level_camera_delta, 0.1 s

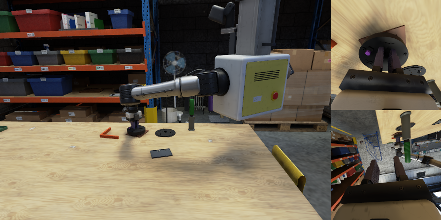R 354 417 1452, -90 43 -3, 3 0 -100, 38. L -222 535 1322, 2 100 -1, 80 -2 60, 15. Base. Camera 583, -1 31 95, 100 3 0

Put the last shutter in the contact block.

R500500500 L500490500500500500500 B500500500
